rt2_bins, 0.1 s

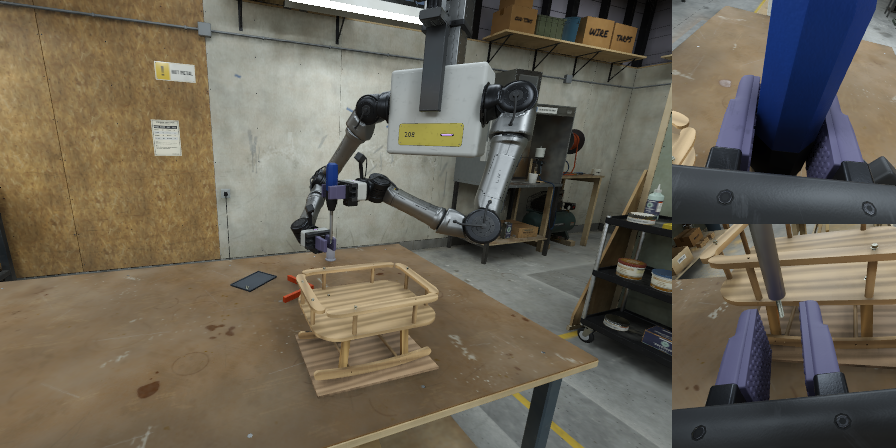R 371 -197 207, 43 90 -1, 90 -43 0, 22. L 387 -189 377, 88 -47 -1, -47 -88 0, 32. Base. Camera 1154 319 519, -82 -51 -25, -54 84 3

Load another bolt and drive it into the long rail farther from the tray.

0 127 124 127 128 128 128 194 128 128 128 128 128 128 201 128 128 128
